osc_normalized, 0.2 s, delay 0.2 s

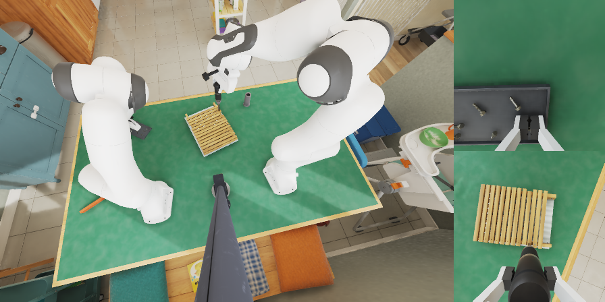R 504 -87 257, -16 38 -91, 92 38 0, 36. L 528 503 17, 0 0 -100, 62 79 0, 3. Camera -105 -11 887, 35 -7 -93, -21 -98 0

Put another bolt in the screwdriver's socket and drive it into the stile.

[0.001, 0.001, -0.009, 0.000, 0.000, 0.000, 1.00, 0.000, 0.000, 0.000, 0.000, 0.000, 0.000, 0.87]
